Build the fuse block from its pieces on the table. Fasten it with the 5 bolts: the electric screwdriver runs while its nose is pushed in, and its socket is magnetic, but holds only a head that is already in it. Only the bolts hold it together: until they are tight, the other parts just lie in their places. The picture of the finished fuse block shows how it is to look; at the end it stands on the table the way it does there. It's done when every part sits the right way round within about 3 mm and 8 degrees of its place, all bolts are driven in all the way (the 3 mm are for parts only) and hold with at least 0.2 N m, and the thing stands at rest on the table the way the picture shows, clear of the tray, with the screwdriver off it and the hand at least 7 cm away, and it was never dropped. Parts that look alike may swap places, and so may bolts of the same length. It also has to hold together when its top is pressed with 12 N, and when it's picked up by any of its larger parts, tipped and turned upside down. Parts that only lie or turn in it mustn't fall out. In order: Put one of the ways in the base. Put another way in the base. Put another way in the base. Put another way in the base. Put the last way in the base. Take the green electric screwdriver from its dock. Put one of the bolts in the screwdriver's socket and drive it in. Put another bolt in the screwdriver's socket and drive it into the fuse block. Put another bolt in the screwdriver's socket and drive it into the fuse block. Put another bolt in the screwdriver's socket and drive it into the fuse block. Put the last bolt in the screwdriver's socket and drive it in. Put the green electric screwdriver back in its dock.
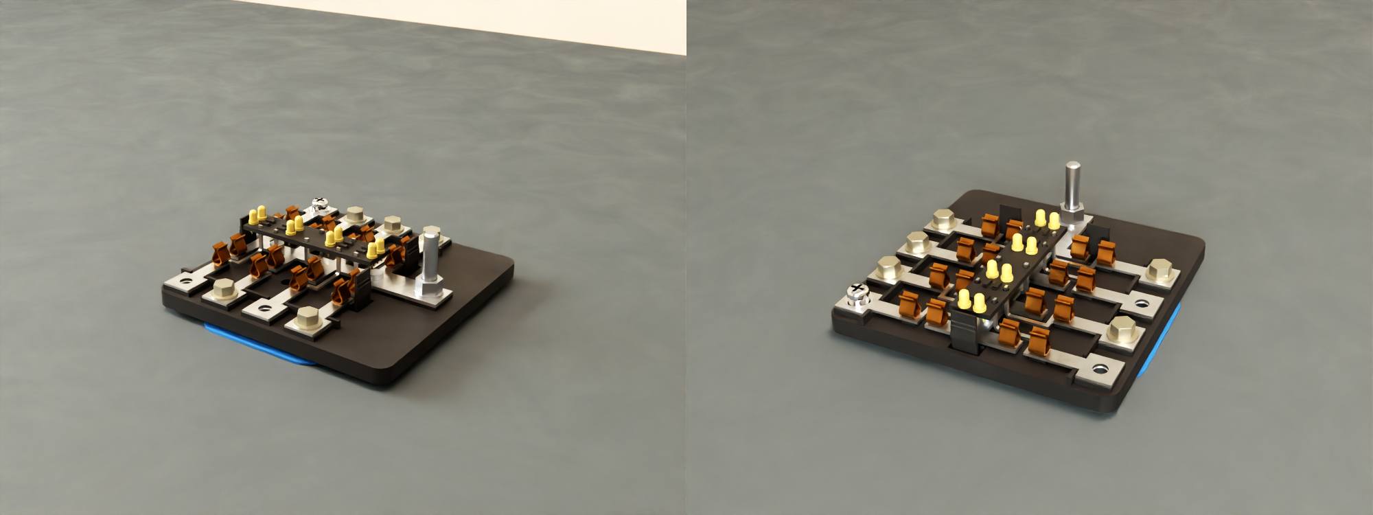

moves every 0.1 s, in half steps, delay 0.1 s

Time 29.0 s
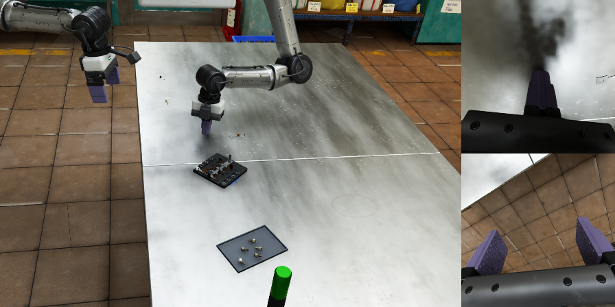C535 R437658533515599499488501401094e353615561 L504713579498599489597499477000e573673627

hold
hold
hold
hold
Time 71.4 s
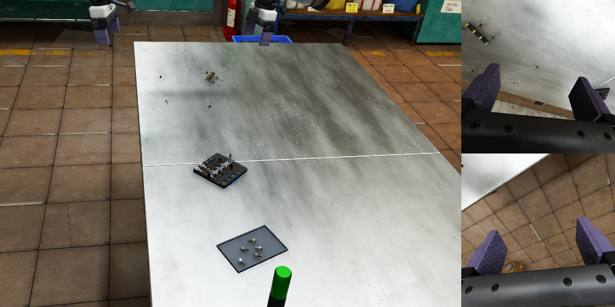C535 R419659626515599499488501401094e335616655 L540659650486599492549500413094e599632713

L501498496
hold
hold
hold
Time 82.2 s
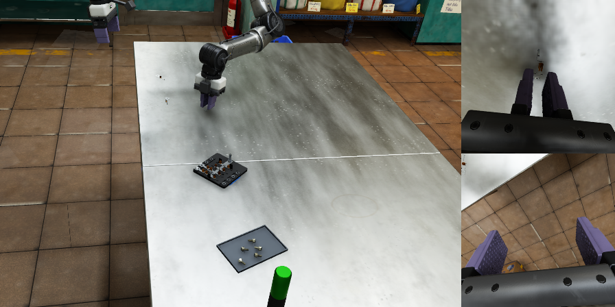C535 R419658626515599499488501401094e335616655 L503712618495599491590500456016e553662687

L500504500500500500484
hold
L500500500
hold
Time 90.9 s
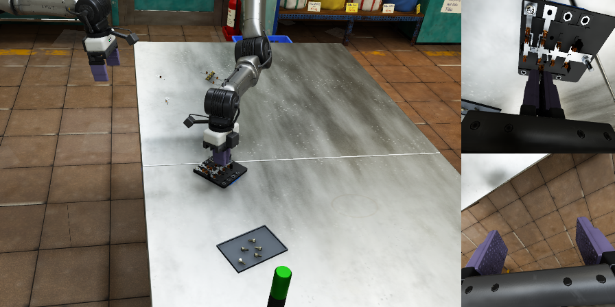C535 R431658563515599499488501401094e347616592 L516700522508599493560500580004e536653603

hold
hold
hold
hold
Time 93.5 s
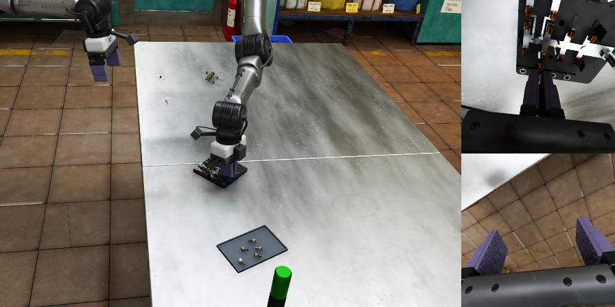C535 R431658563515599499488501401094e347616592 L522707519508599494560500580004e535649600

hold
L500502500
hold
hold
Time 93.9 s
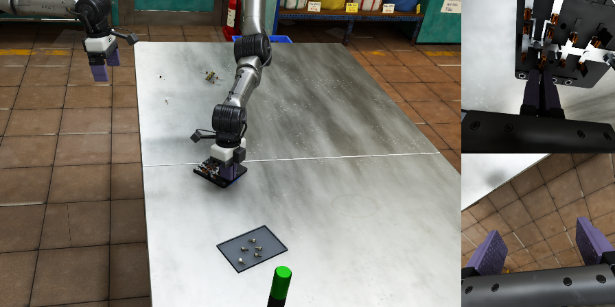C535 R431658563515599499488501401094e347616592 L522709519508599493560500580004e535649600

Le490502500
hold
hold
L500500500
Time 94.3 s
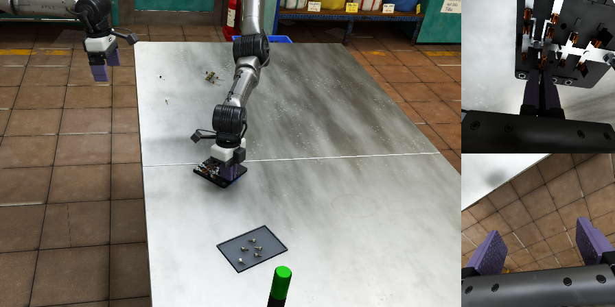C535 R431658563515599499488501401094e347616592 L522709519508599494560500580004e534649600

hold
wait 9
R500502500 L500502500
R500504500 L500504500
R500504500 L500504500
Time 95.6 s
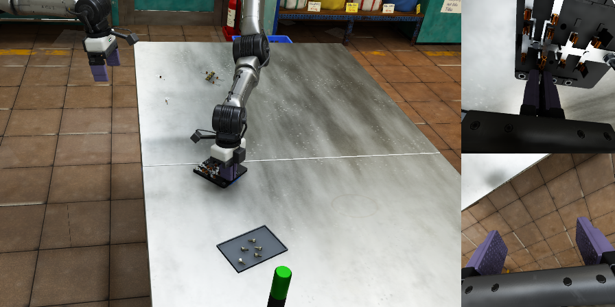C535 R431659563515599499488501401094e347616592 L522709519508599493560500580004e534649600

hold
hold
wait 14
R500502500 L500502500e500506500
hold
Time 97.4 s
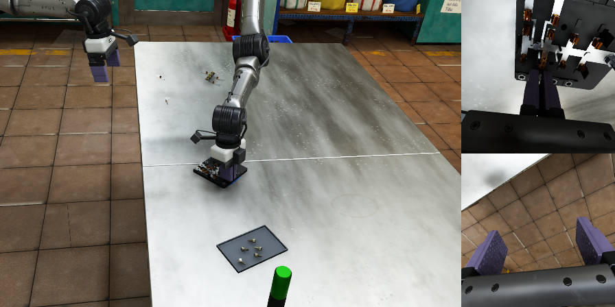C535 R431659563515599499488501401094e347617592 L522710518508599493560500580004e534649600

hold
hold
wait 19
B501500501
hold
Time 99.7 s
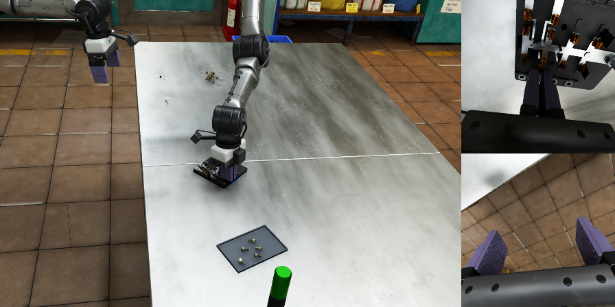C535 R431659563515599499488501401094e347617592 L522710518508599494560500580004e534650600

hold
hold
hold
hold
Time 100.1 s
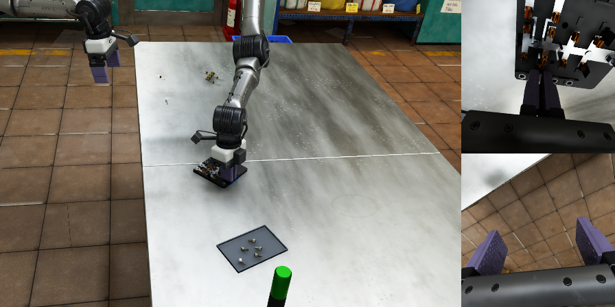C535 R431659562515599499488501401094e348617591 L522710518508599493560500580004e534650600

hold
hold
hold
hold
hold
hold
L500500500
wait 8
L499500502
L498500503501500498500
hold
hold
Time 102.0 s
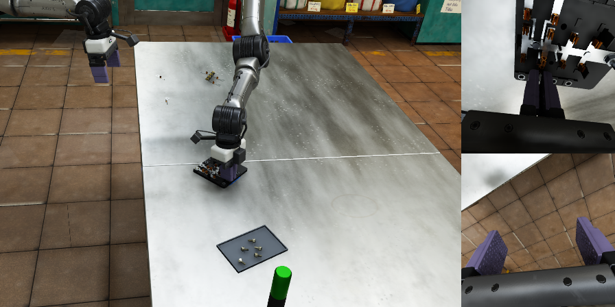C535 R431659562515599499488501401094e348617591 L522710519509599494560499580004e534650600

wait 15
L500500500500500500514
L500500500500500500505
hold
hold
hold
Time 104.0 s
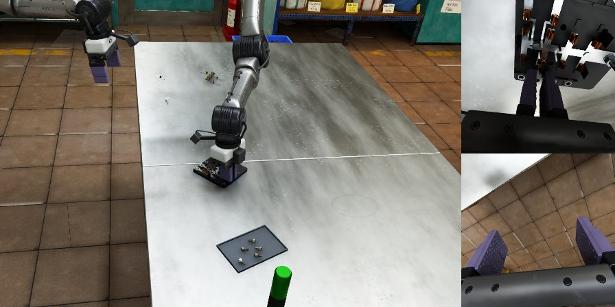C535 R431659562515599499488501401094e348617591 L522710519509599494560499580017e534650600

hold
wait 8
L500498500
L500494500
L500490500
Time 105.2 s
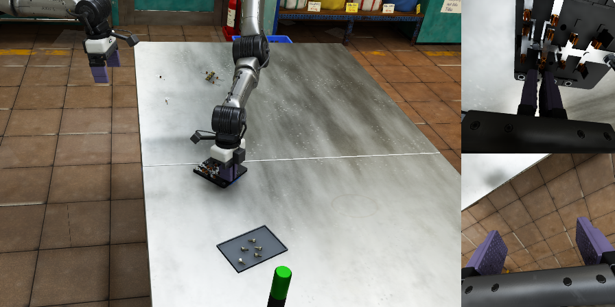C535 R431659562515599499488501401094e348617591 L522710519509599494560499580008e534650600

L500488500
L500488500
L500484500
L500480500
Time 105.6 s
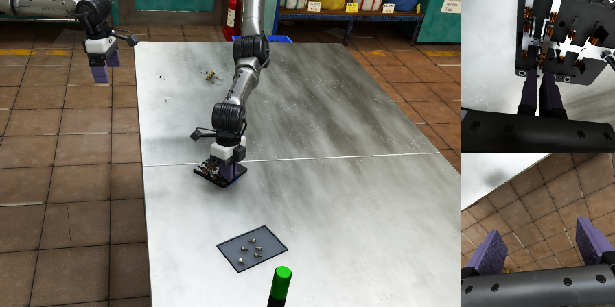C535 R431659562515599499488501401094e348617591 L522707519509599494560499580008e534650600

L500484500
L500492500
hold
hold
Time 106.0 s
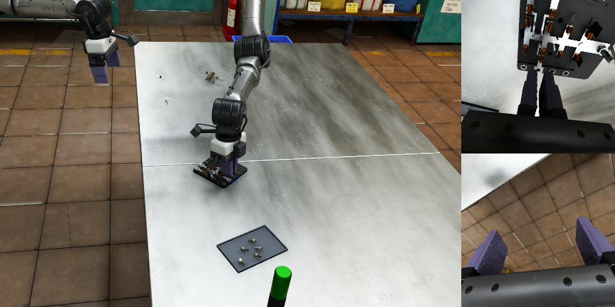C535 R431659562515599499488501401094e348617591 L522704519509599494560499580008e535650600

hold
Le479506505
hold
hold
hold
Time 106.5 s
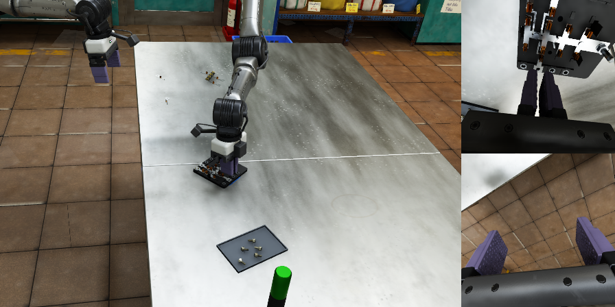C535 R431659562515599499488501401094e348617591 L521704519509599494560499580008e532651601

hold
hold
hold
hold
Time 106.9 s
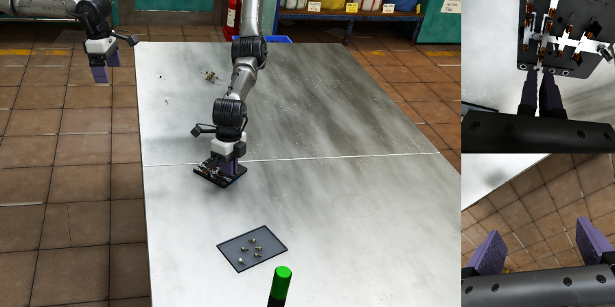C535 R431659562515599499488501401094e348617591 L522704519509599494560499580008e532651601

hold
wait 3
L500504500
L500510500
L500514500
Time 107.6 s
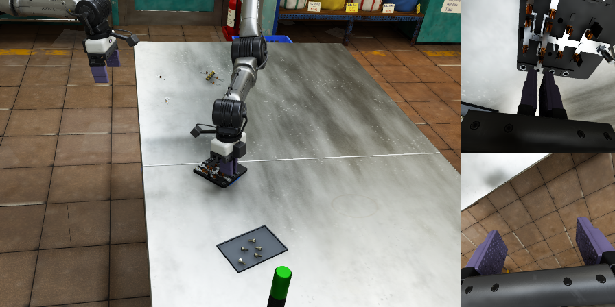C535 R431659562515599499488501401094e348617591 L522705519509599494560499580008e532651601

L500512500
L500512500
L500514500
L500514500
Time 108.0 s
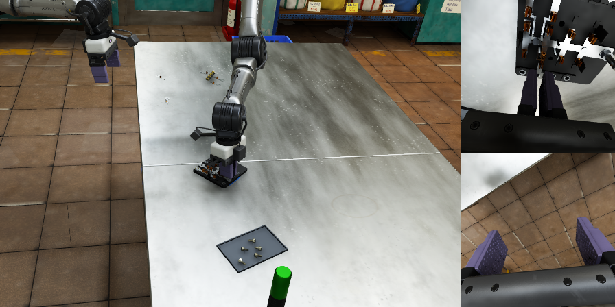C535 R431659562515599499488501401094e348617591 L522708519509599494560499580008e532651601

L500512500
L500508500
L500504500500500500493
hold
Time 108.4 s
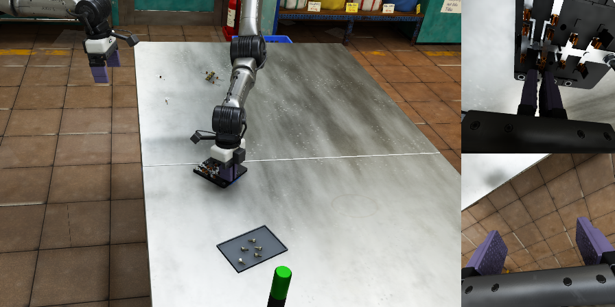C535 R431659562515599499488501401094e348617591 L522710519509599494560499580008e531651600

hold
hold
hold
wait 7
Le479504505
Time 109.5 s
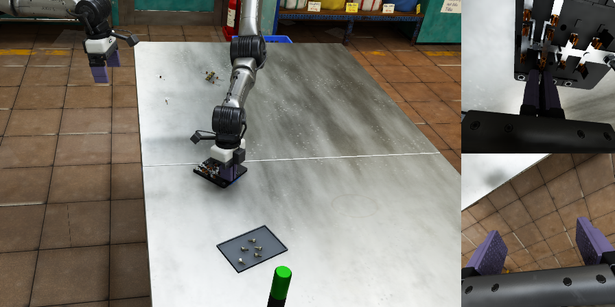C535 R431659562515599499488501401094e348617591 L522710519509599494560499580004e531650600

hold
hold
hold
hold
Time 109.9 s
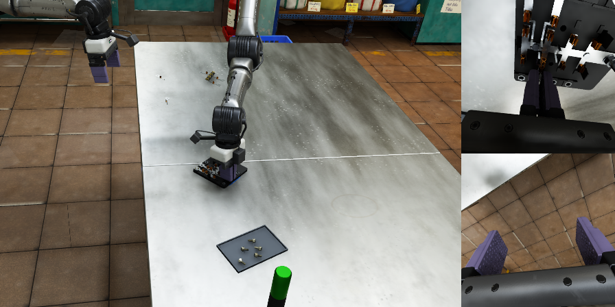C535 R431659562515599499488501401094e348617591 L522710519509599494560499580004e529651601

hold
hold
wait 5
L500498500
L500496500
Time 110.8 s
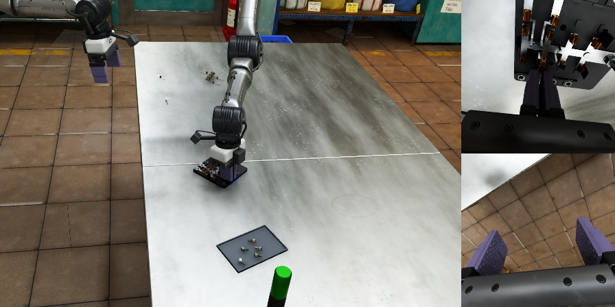C535 R431659562515599499488501401094e348617591 L522710519509599494560499580004e529651601

hold
hold
L500500500499500502500
hold
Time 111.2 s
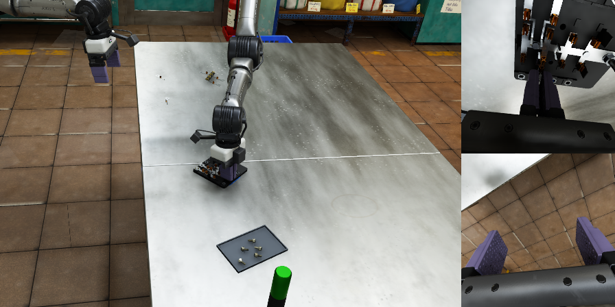C535 R431659562515599499488501401094e348617591 L522709519509599494560499580004e529651601

hold
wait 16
R500502500 L500502500
R500504500 L500504500
R500504500 L500504500
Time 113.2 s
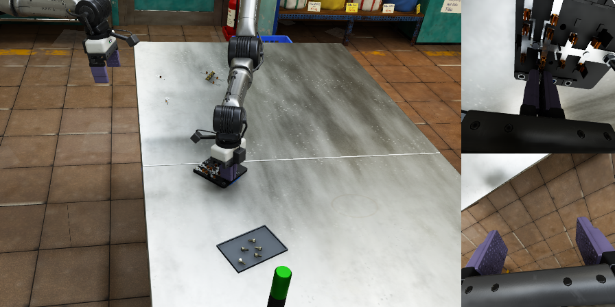C535 R431660562515599499488501401094e348617591 L522710519508599494560500580004e529651601

hold
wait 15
R500502500 Le496506502
L500502500
hold
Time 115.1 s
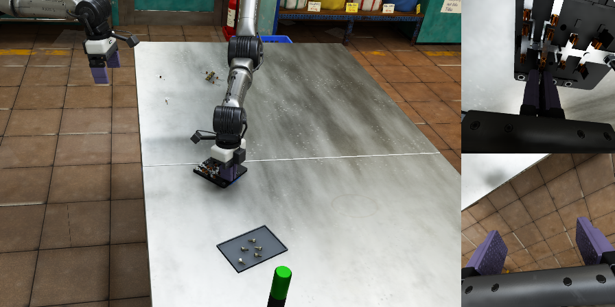C535 R431660562515599499488501401094e348618591 L522710519508599494560500580004e528652601

hold
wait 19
B500500499
hold
hold
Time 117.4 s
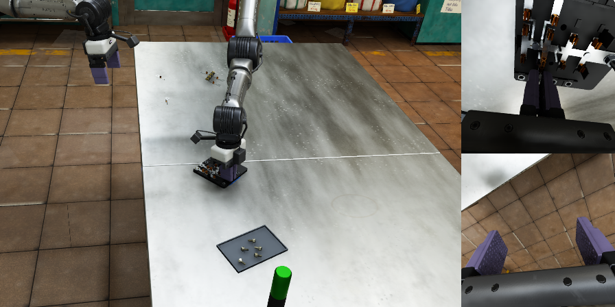C535 R431660562515599499488501401094e347618592 L522710519508599494560500580004e528652601

hold
hold
hold
hold
hold
hold
hold
hold
hold
L500500500
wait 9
L502500501
hold
hold
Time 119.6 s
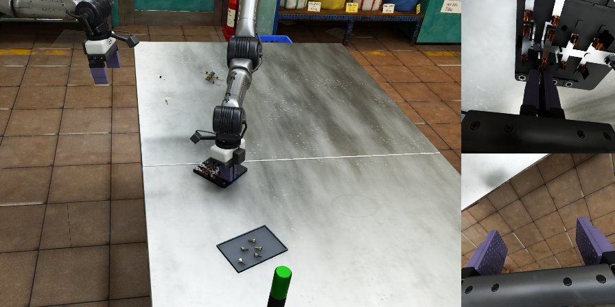C535 R431660562515599499488501401094e347618592 L522710519508599494560500580004e528652601

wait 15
L500500500500500500515
L500500500500500500505
hold
hold
hold
